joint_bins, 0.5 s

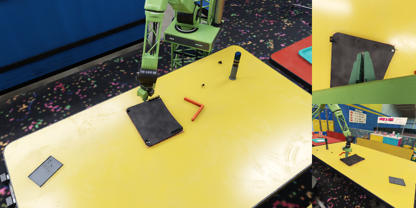R joints -5 45 112 -20 32 125, 778 16 830, -10 -19 -98, -98 21 6, 5. Torso joints 630. Base. Camera 1718 566 1971, -60 -31 -73, -42 90 -3

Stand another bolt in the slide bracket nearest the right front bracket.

128 127 142 141 111 187 0 128 128 128 128
